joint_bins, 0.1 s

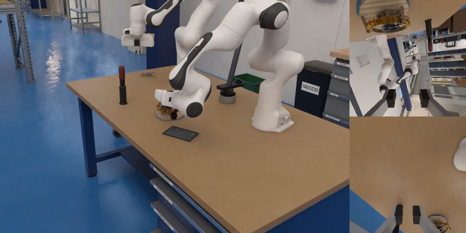R joints -18 -38 -5 167 -6 51 -73, 343 -480 248, -1 -3 -100, -81 58 -1, 16. L joints -30 28 34 131 67 79 -162, 490 138 187, -27 -96 -9, 94 -28 19, 38. Camera 1313 1358 713, -52 -76 -40, -83 56 2

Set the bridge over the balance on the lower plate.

119 133 121 127 124 124 128 50 128 128 128 128 128 128 128 120
